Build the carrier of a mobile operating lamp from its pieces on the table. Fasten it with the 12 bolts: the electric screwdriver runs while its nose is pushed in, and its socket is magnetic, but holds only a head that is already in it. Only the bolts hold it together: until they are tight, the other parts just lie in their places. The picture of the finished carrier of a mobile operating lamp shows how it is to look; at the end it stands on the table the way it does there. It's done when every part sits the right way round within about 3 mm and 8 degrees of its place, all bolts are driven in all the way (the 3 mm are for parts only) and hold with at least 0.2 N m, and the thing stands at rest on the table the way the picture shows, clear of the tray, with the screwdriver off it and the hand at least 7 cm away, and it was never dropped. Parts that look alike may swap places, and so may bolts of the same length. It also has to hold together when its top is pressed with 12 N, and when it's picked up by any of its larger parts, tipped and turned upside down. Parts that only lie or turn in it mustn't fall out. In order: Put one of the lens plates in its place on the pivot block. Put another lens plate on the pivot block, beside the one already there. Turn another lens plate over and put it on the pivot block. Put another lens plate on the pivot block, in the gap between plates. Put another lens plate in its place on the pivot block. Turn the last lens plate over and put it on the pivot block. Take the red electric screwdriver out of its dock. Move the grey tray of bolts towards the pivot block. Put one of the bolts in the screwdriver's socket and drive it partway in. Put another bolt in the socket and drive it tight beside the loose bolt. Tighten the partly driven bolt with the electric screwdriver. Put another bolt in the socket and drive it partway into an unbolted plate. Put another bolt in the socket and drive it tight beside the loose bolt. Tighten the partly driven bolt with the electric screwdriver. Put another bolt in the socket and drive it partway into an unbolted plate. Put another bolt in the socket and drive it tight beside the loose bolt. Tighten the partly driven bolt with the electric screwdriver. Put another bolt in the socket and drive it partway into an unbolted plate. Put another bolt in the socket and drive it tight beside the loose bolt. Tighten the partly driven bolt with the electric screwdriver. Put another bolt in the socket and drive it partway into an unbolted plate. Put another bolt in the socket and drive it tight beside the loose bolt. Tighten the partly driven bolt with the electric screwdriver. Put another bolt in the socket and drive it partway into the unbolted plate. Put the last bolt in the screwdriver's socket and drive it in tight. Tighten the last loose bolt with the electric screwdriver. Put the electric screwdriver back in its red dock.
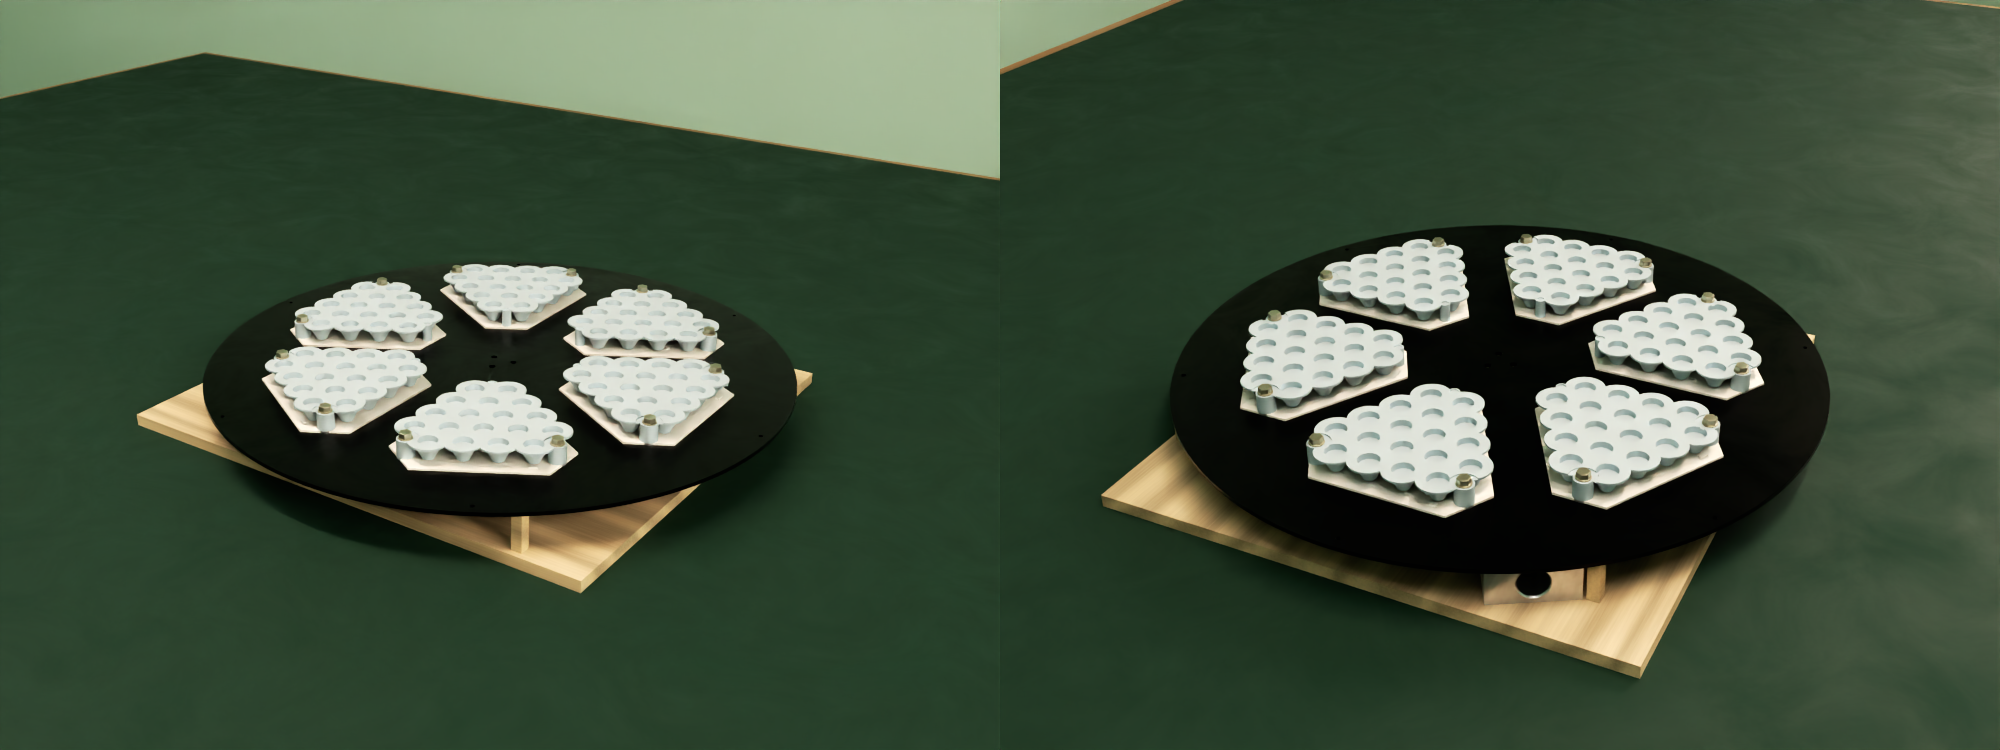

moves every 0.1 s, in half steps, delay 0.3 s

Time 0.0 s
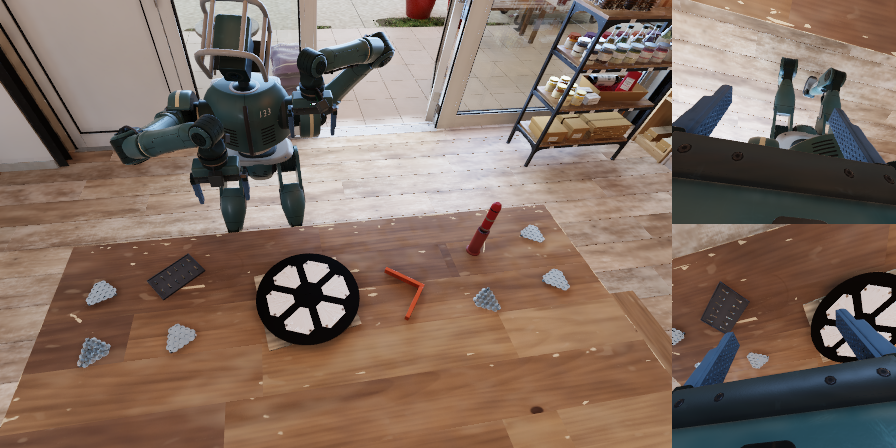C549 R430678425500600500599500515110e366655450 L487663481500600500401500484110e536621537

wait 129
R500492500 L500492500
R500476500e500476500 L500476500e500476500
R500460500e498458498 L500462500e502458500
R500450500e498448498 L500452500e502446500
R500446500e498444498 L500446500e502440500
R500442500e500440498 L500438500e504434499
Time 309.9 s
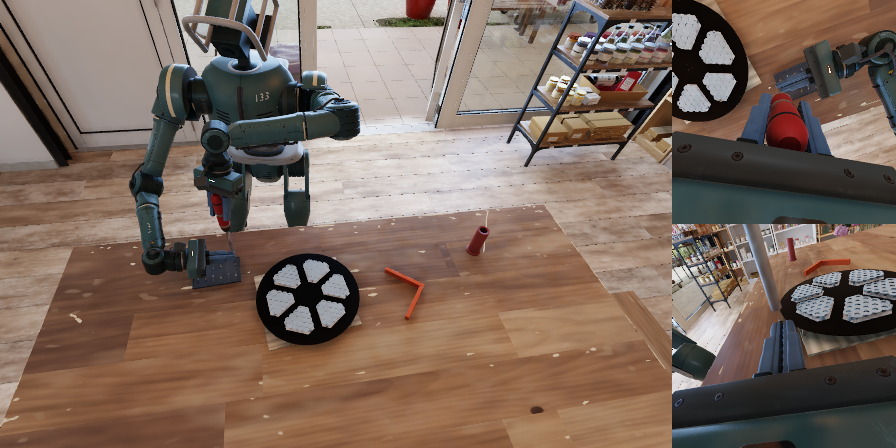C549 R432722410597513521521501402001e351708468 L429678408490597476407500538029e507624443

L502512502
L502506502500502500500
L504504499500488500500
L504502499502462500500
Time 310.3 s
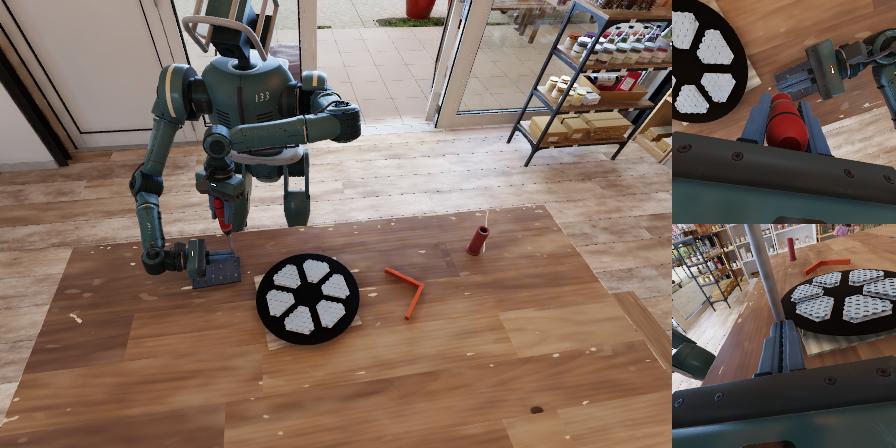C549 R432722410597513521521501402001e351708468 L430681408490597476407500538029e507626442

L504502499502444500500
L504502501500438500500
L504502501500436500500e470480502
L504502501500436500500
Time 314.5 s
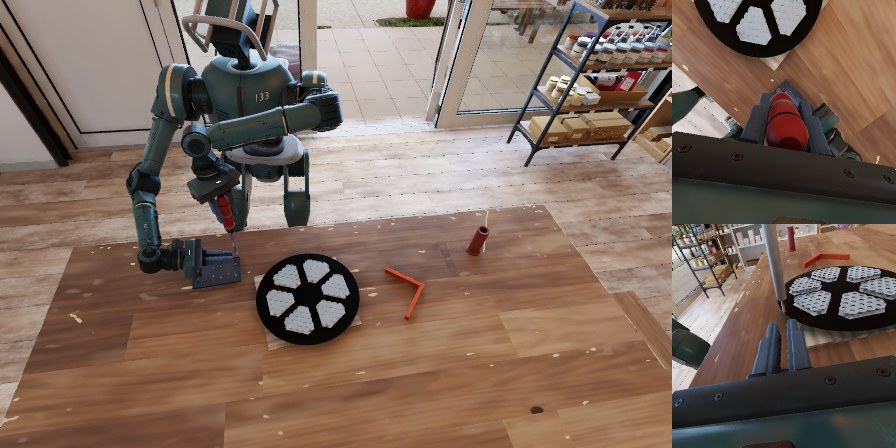C549 R429723409595522521524491403009e349706467 L436678408518597481428500430029e497619444

R497516496451476531500 L570526475500542500500
R495516497455474530500e501480484 L563530479500538500500
R493516497456472532500 L552538483500532500500
R493514497456466534500 L534540489500520498500
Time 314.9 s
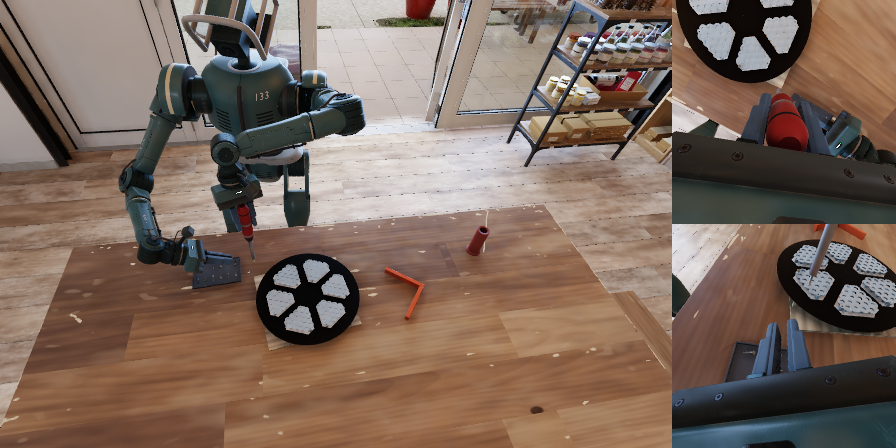C549 R428726408585549519540464416009e346701464 L449683403511597478411500454029e512622445

R493514495458462533500 L517534494500510498500
R493514495462462534500 L504522499
R495514495466462534500 L502512500500502500500
R495512495470460535500 L500506500
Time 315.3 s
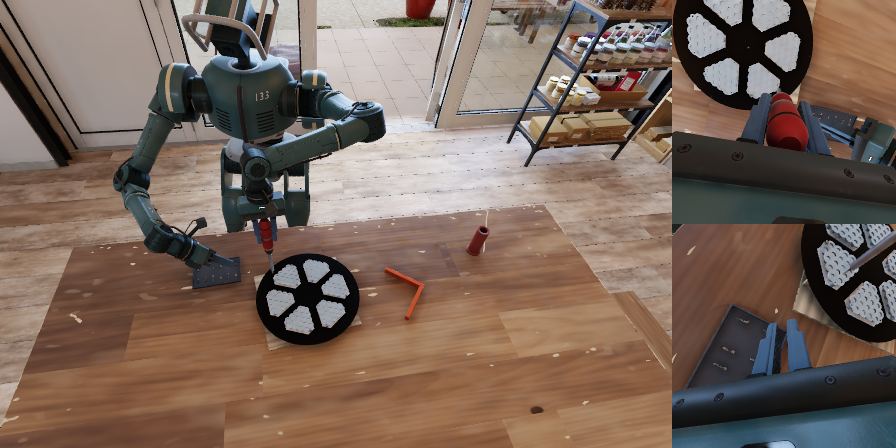C549 R427730408568571516563453439009e346696460 L460690399506597475403500475029e523628447

R493512495474458534500
R491512494477454536500
R492512493480454539500
R495514495483460534500
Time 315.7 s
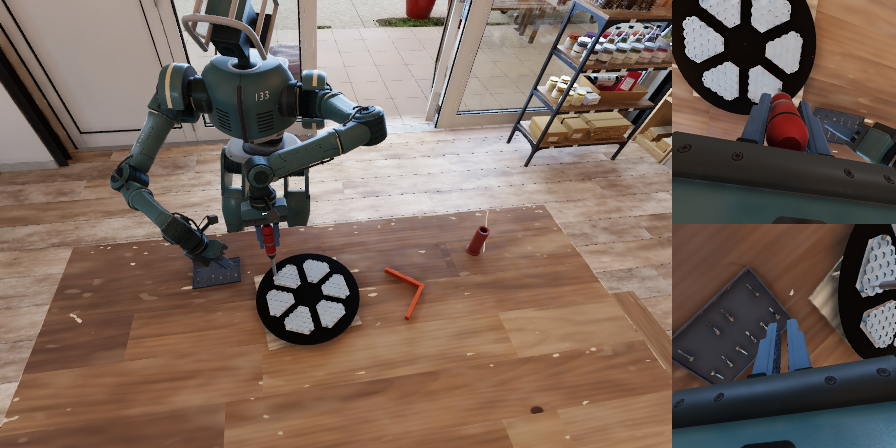C549 R426733407543590510588460474009e350690454 L461695398506597475402500479029e524630446

R496518499487466527500
R496524499492476520500 L500498500
R498526498497486513500
R498522498499494506500
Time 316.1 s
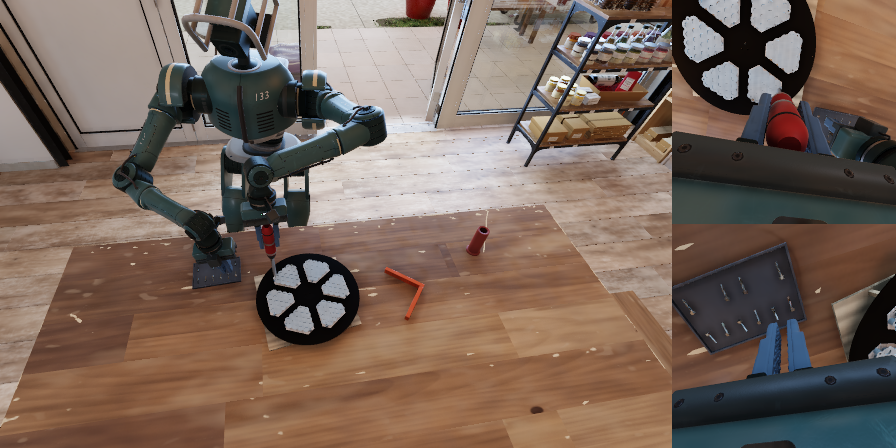C549 R424736406511599503598489515009e357684448 L461695398506597475402500478029e524630446

R498516500
hold
R502502500
R502500500 L500498500
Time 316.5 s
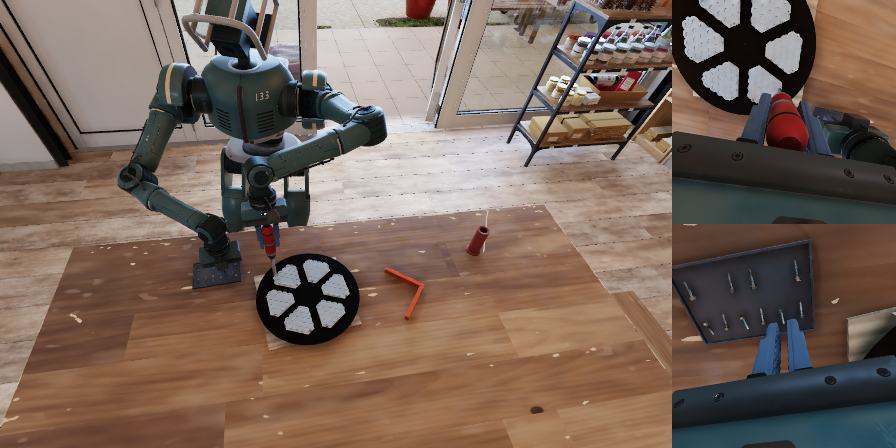C549 R423742405500600500596500528009e361683447 L461695398506597475402500478029e524630446

hold
hold
hold
hold
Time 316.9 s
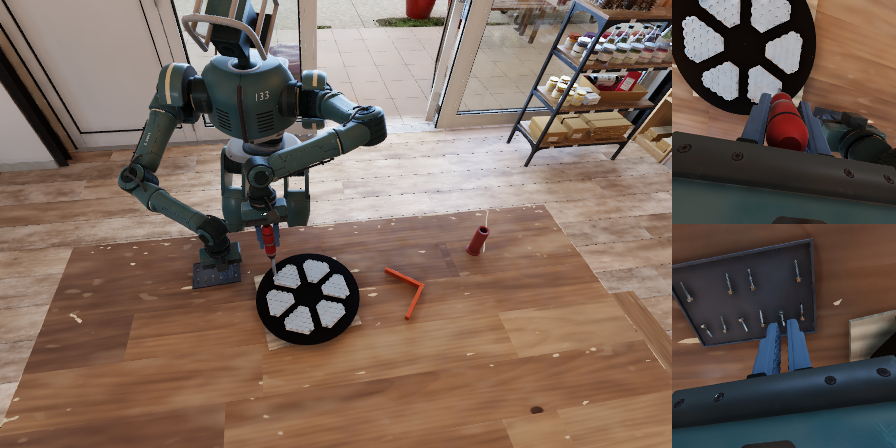C549 R423743405500600500596500528009e361684447 L461695398506597475402500478029e524630446

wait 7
L500502498
L500504498
L500504498
L500502500
L500502500
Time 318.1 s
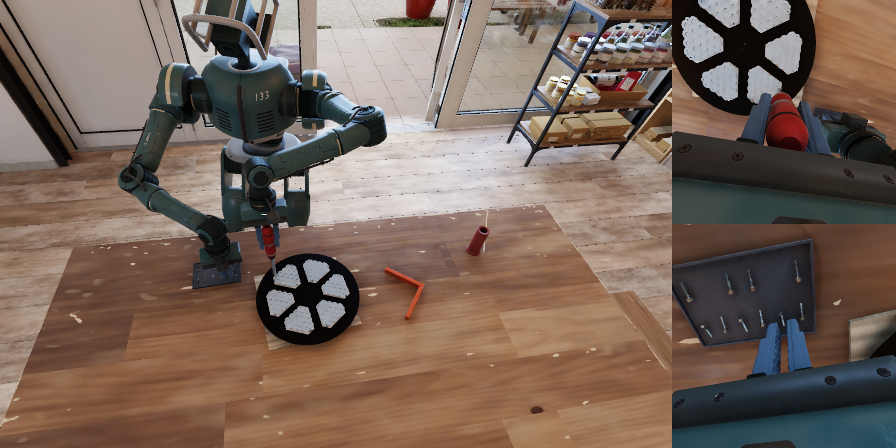C549 R423743405500600500596500527009e361684447 L461695398506597475402500478029e524631446

L498502500
L500502500
L500504500
L502504500
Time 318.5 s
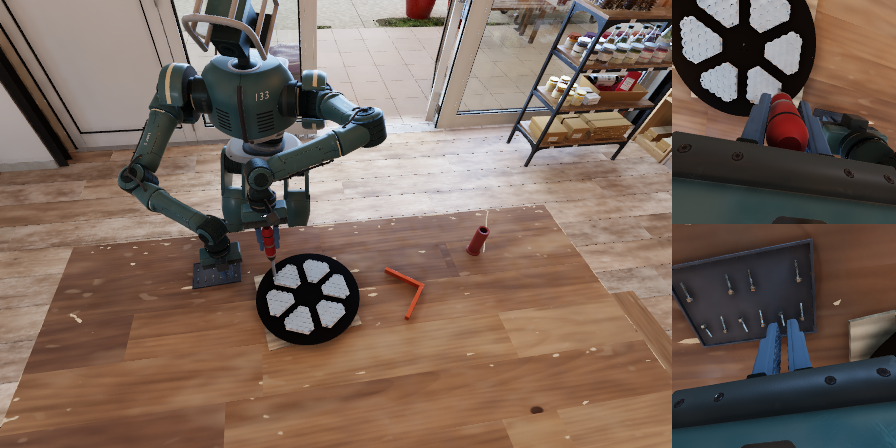C549 R423743405500600500596500527009e361684447 L461696398506597475402500478029e524631446

L502506500
hold
hold
hold
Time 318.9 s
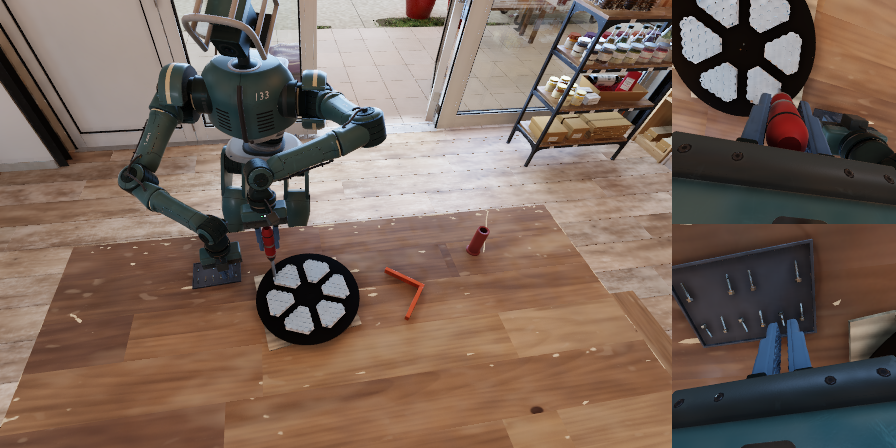C549 R423743406500600500596500527009e361684447 L461696398506597475402500478029e524631446

hold
hold
hold
hold
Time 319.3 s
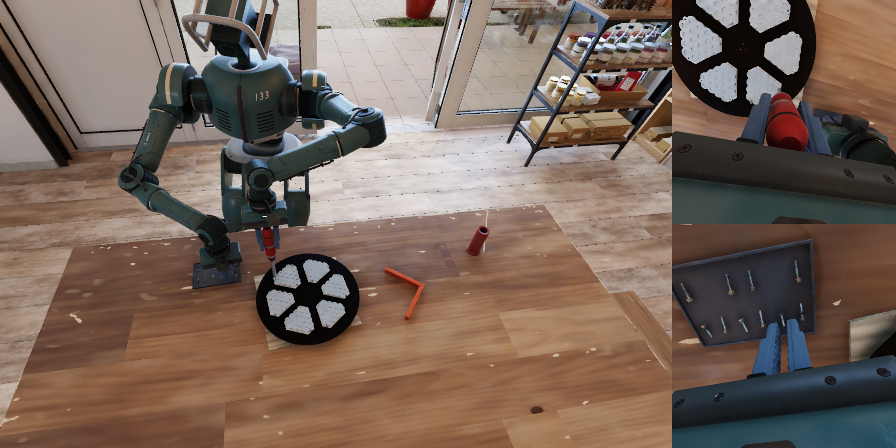C549 R423743405500600500596500527009e361684447 L461697398506597475402500478029e524631446

L500498502
hold
hold
hold
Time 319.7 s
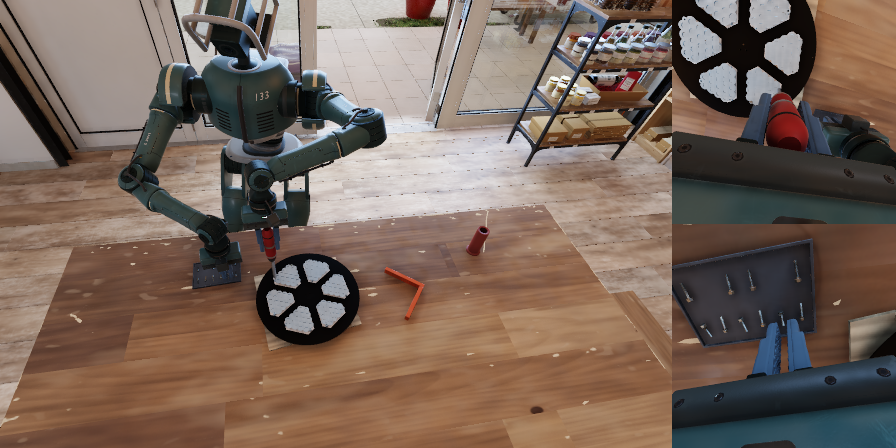C549 R423743405500600500596500527009e361684447 L461697398506597475402500478029e524632446

hold
hold
L502502500
L502506500
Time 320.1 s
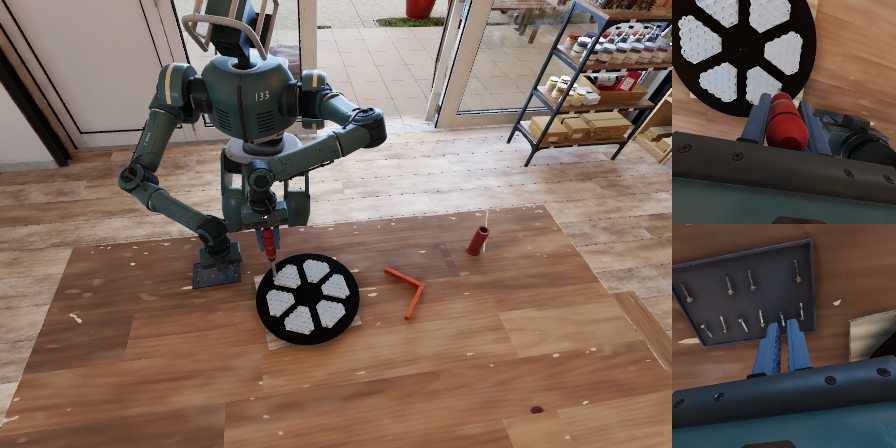C549 R423743405500600500596500527009e361684447 L461697398506597475402500478029e524632446

L500506500
L498504502
L498502502
L500502500
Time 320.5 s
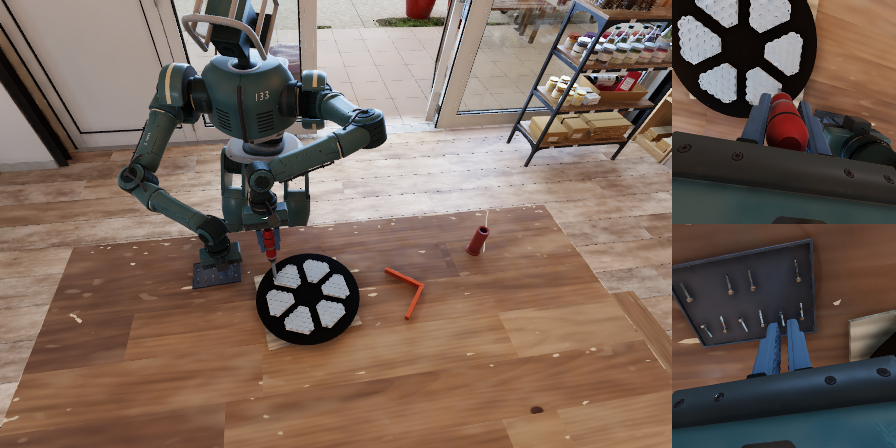C549 R423743405500600500596500527009e361684447 L461698398506597475402500478029e524632446

L500504500
hold
hold
hold
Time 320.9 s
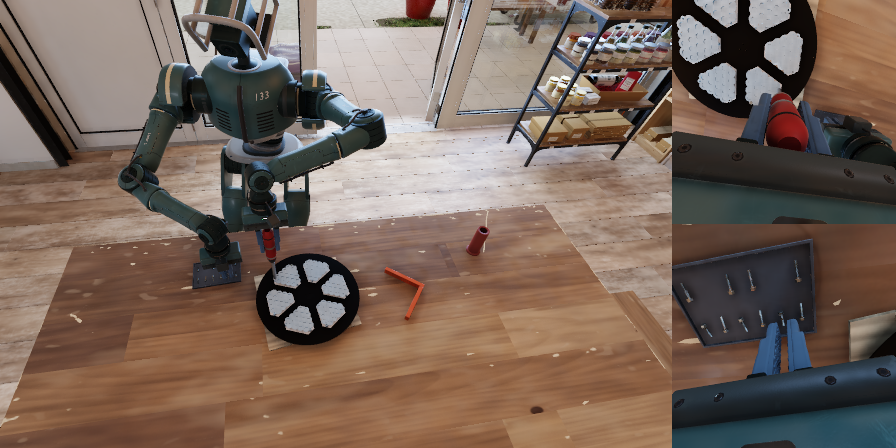C549 R423743405500600500596500527009e361684447 L461699398506597475402500478029e524632446

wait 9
L498502502
L496500503
L495500503
hold
hold
hold
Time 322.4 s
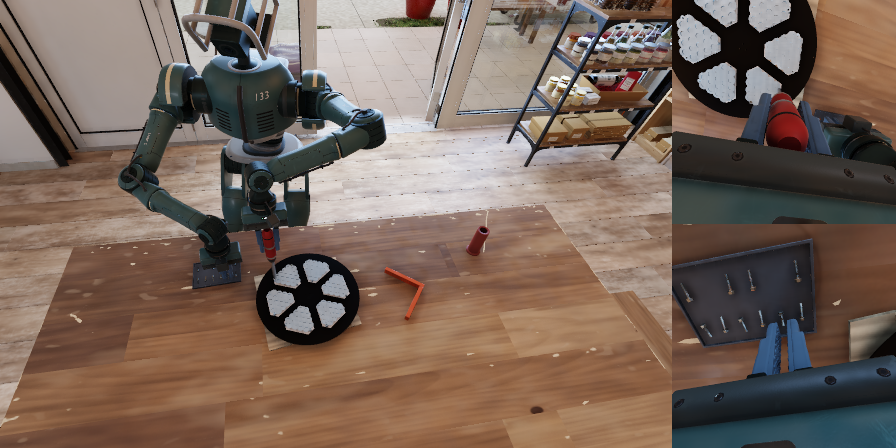C549 R423743405500600500596500527009e361684447 L461699398506597475402500478029e524632446

L502502500
hold
L502504500
L502504500
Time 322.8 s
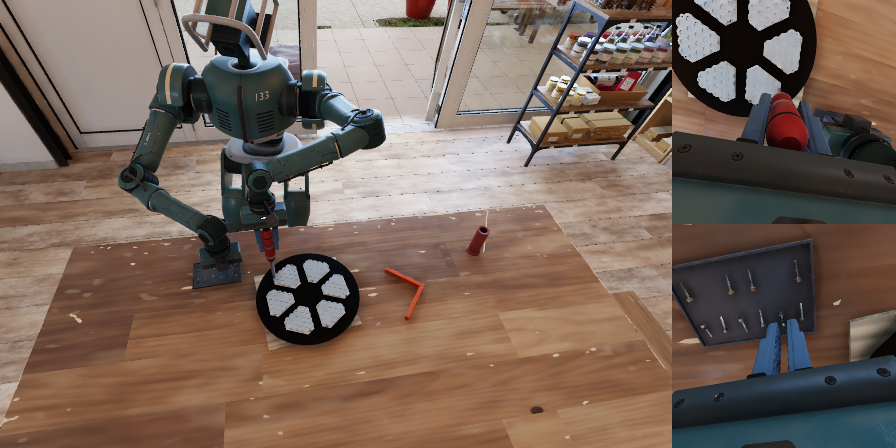C549 R423743405500600500596500527009e361684447 L460699398506597475402500478029e523632445

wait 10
L502502498
L505500495
L507500492
L505500495
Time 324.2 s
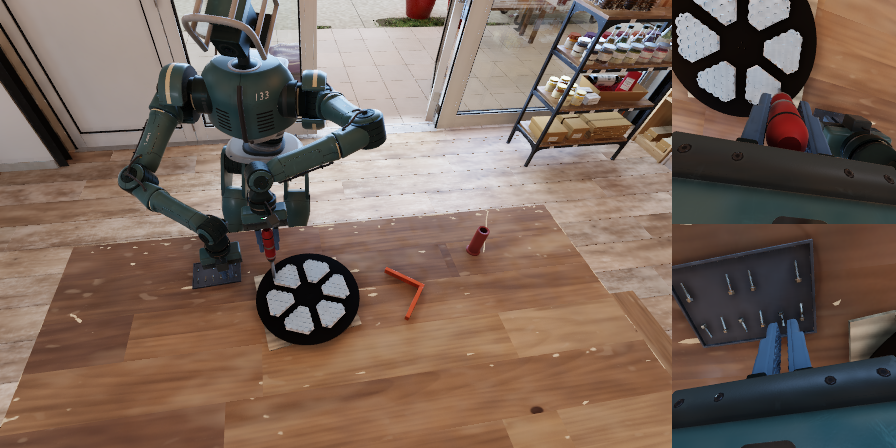C549 R423743406500600500596500527009e361684447 L461699398505597475402500478029e524632446

L504500497
hold
L500502500
L496502503e498494500
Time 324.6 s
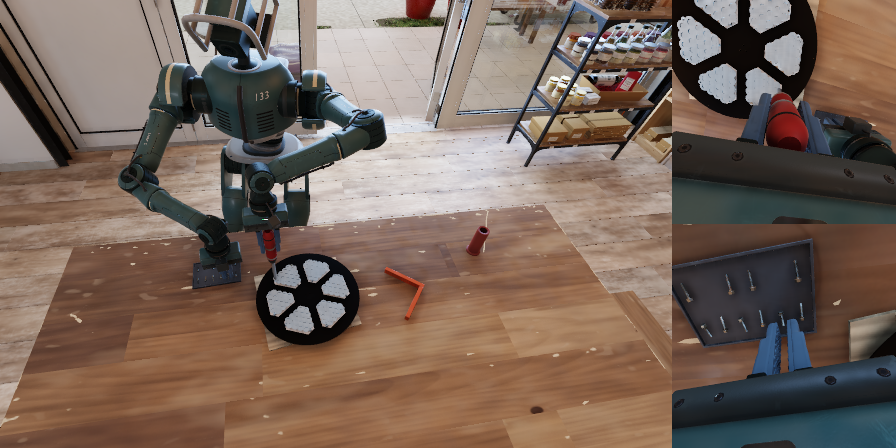C549 R423743405500600500596500527009e361684447 L461699397506597475402500478029e524632446

hold
L496504503
hold
hold
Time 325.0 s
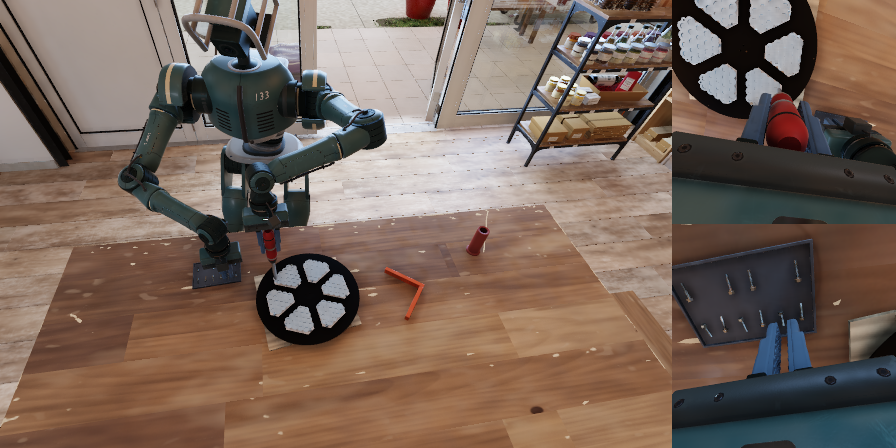C549 R423743405500600500596500527009e361684447 L462698397506597475402500478029e524632446

hold
hold
hold
hold
hold
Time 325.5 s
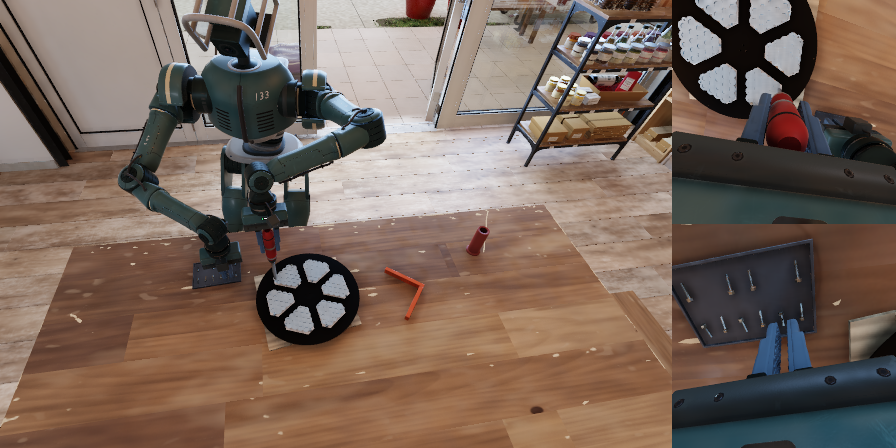C549 R423743406500600500596500527009e361684447 L461699397506596475402501478029e524632446

hold
hold
hold
hold
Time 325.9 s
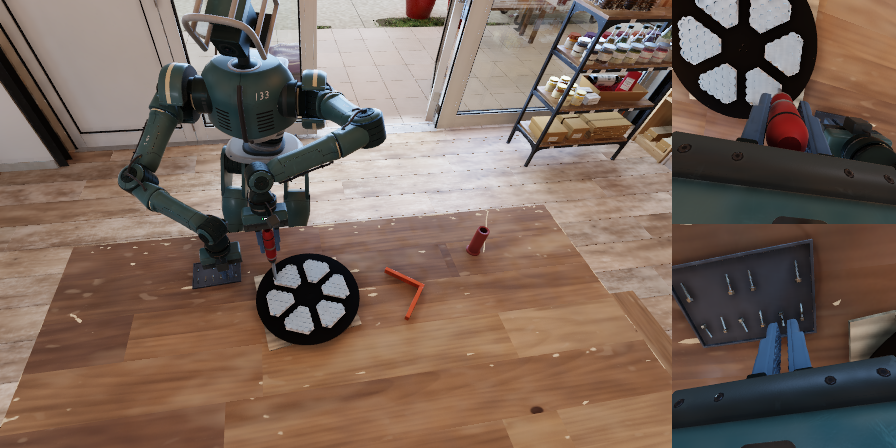C549 R423743406500600500596500527009e361684447 L461699397506597475402501478029e524632446

L498502500
L496500503
L493498506
hold
L496498501
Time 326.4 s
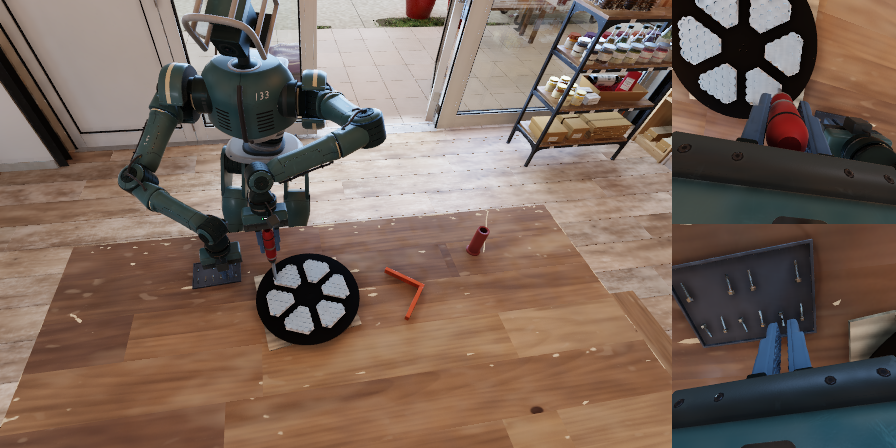C549 R423743406500600500596500527009e361684447 L461699397506597475402501478029e524632446

L498498500
L500498500
L502500500
L504500497
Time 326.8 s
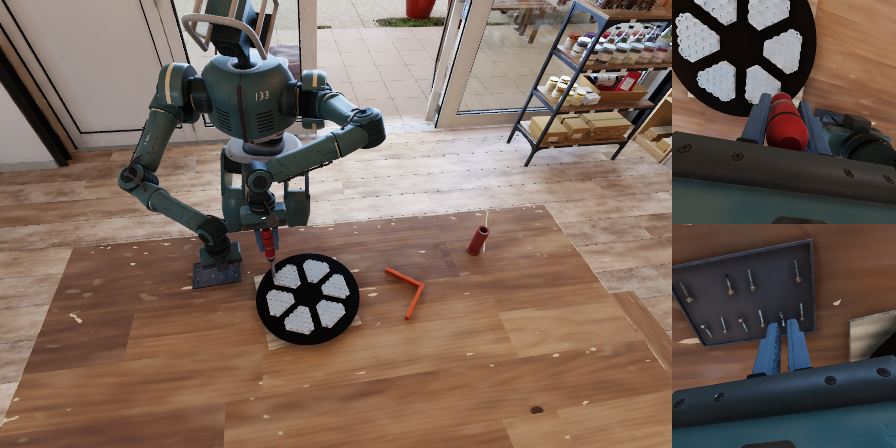C549 R423743405500600500596500527009e361684447 L460698398506597475402500478029e523632445

hold
hold
hold
hold
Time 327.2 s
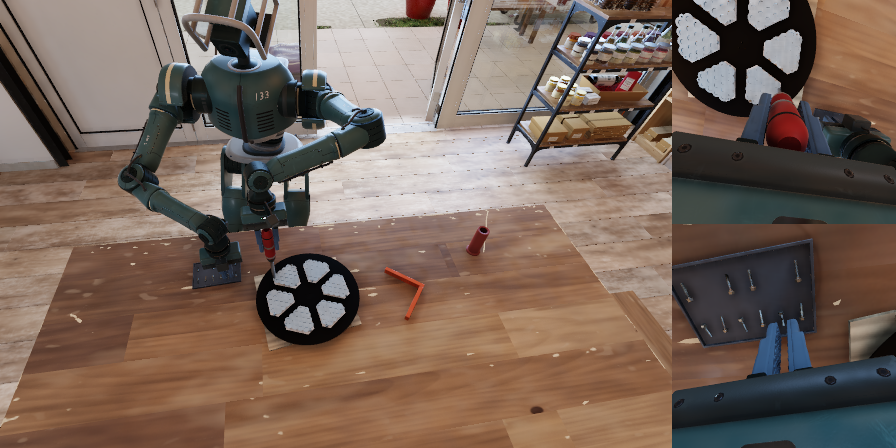C549 R423743405500600500596500527009e361684447 L460698398506597475402500478029e523632446

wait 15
R500502500 L500502502
R500506500500502500500 L500506502
R500510500500504500500 L502510502
R500514500500504500500 L502512502
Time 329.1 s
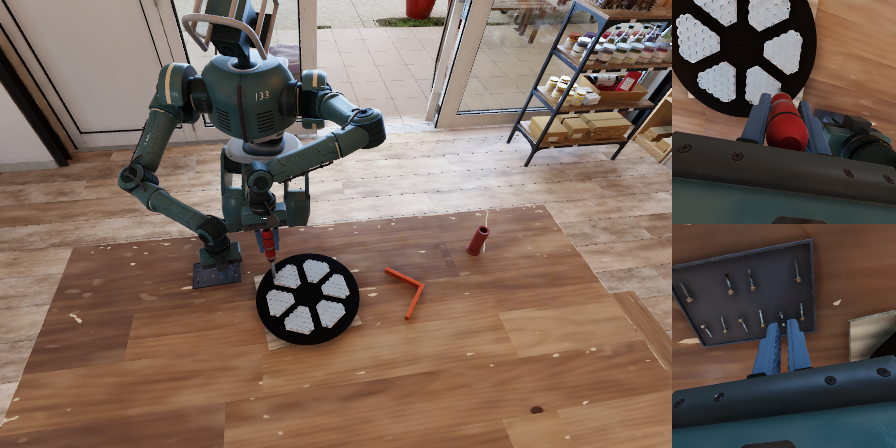C549 R423743405500600500596500527009e361684447 L461699398506597475402500478029e523632446

R500514500
R500512500500502500500 L500510502
R500510498
R498506498 L502510500
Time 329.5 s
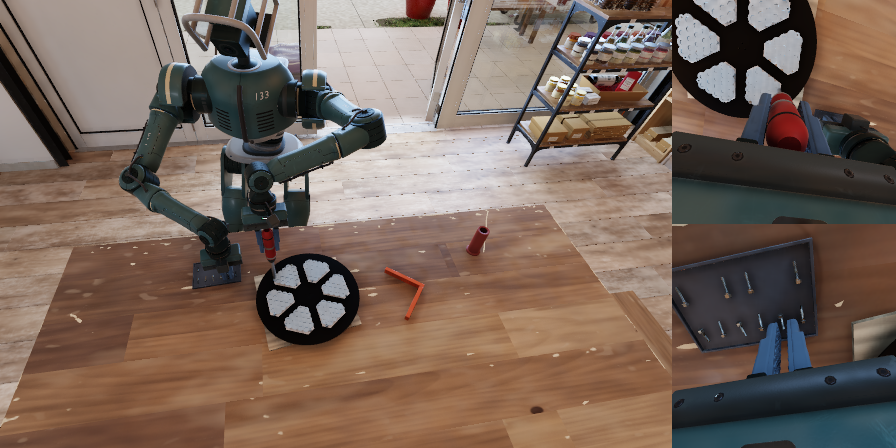C549 R423745406500600500597500525009e361685448 L461699398506596474402500478029e524632446

hold
hold
hold
R500502498500500500503
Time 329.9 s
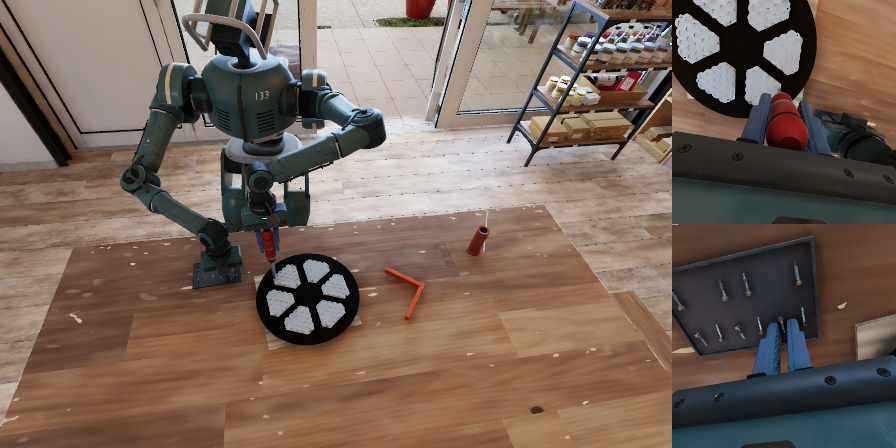C549 R423747405500600500597500524009e361685448 L461699398506596474402500478029e524632446

R500502498500500500503
R502502498500500500503
R502502498500500500495
hold
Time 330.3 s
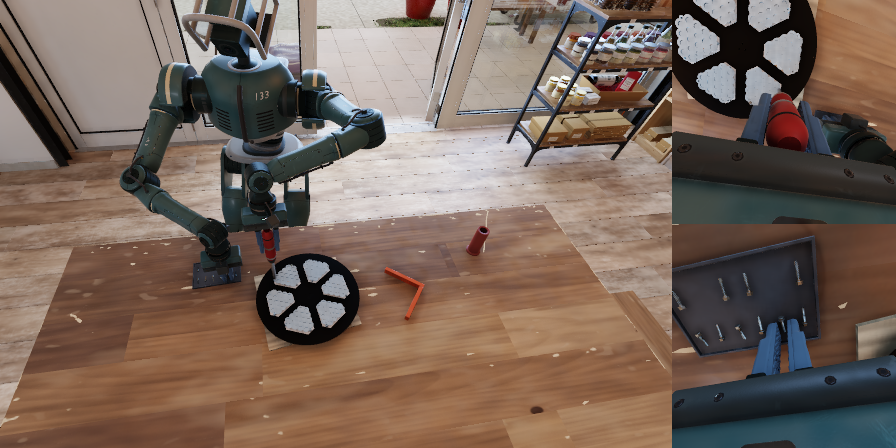C549 R423747405500600500597500524012e361685448 L461699398506596474402500478029e524632446

R500502500
hold
hold
R498502502
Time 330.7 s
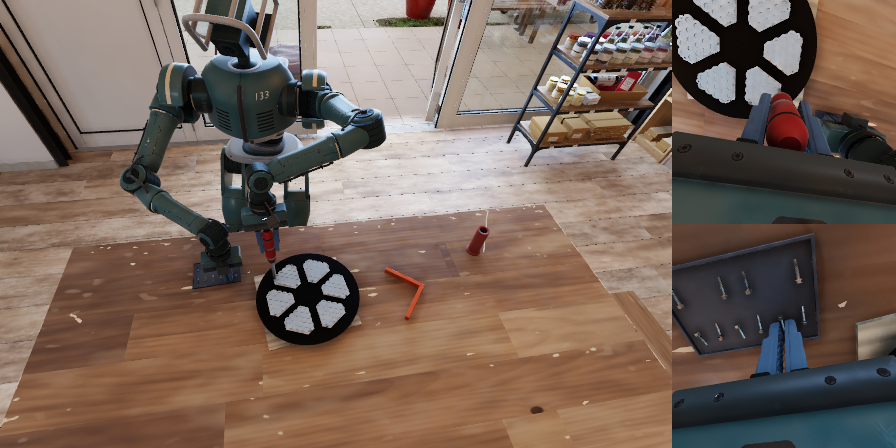C549 R423747405500600500597500524004e361685448 L461699398506596474402500478029e524632446

R499502504 L500508500
R499502506
R499502506
L500508502
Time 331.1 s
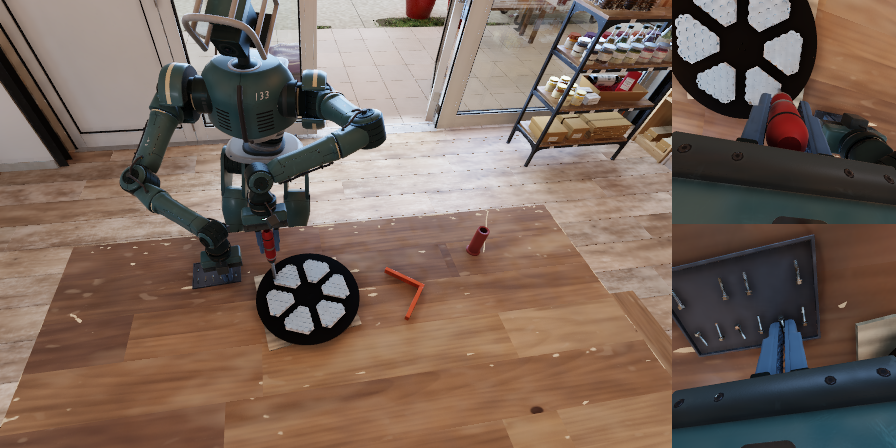C549 R423747405500600500597500525004e361685448 L461699398506596474402500478029e524632445

hold
hold
R500502500500500500495
L500508502
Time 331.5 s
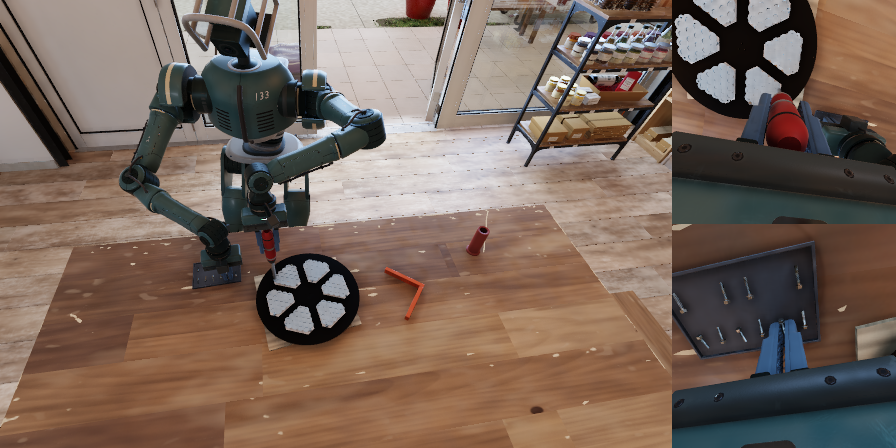C549 R423747406500600500597500524004e361686448 L461700398506596474402500478029e523632445

hold
hold
L500508500
hold
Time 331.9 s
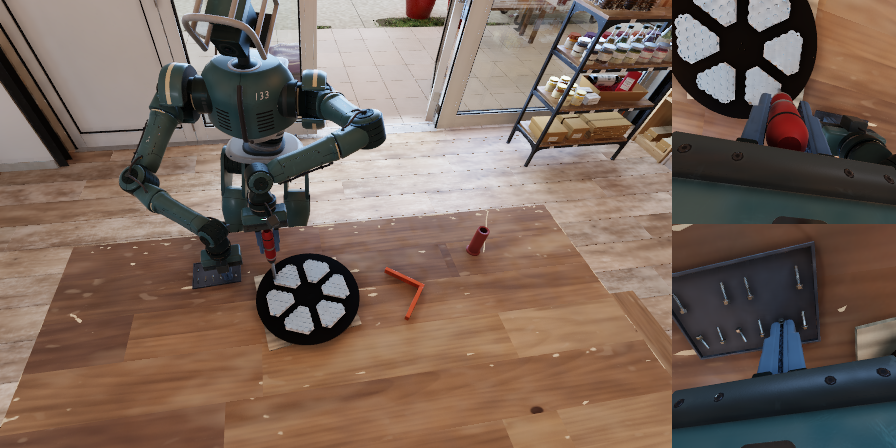C549 R423747406500600500597500525001e361686448 L461700398506596474402500478029e523632445

hold
hold
hold
hold
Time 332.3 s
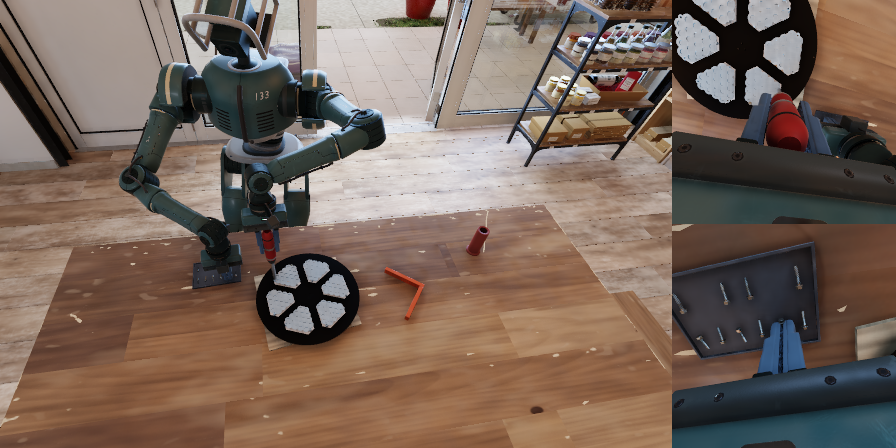C549 R423747406500600500597500524001e361686448 L461700398506596474402500478029e523632445

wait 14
R500498500 L500508500
R500494498e500504500 L500510500
R500484498 L500510500
R500474502502502498500
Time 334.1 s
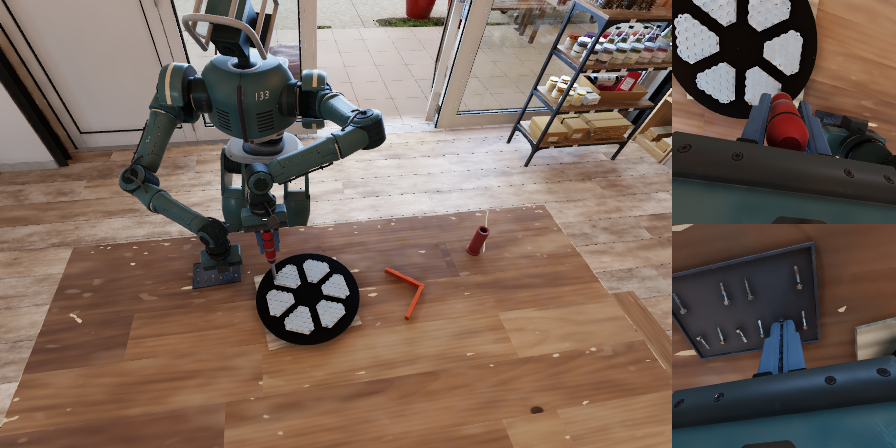C549 R423747406500600500597500524001e361686448 L461700398506596474402500478029e523632445

R502466502503508493500
R505468503505516487500 L500510502
R507472503508526478500
R509480504514538468500
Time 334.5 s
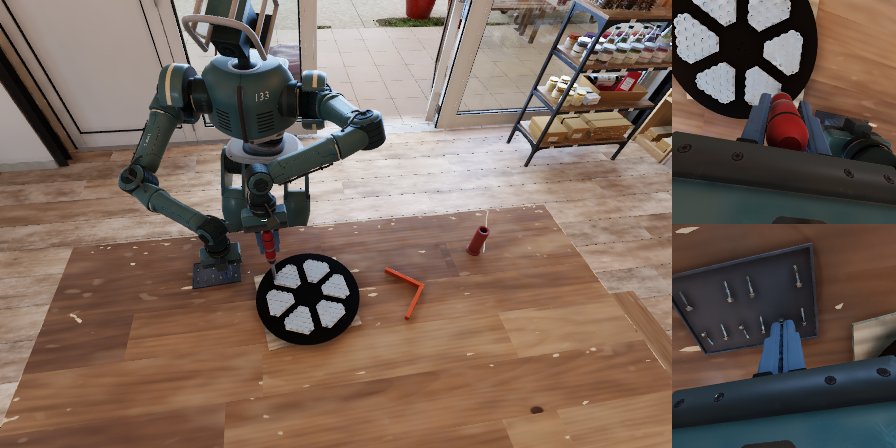C549 R423743407501600500597499524001e360685448 L461700398506597475402500478029e523633445

R511486506519544463500
R511488506525546462500
R511486504529546461500
R511486504531546461500
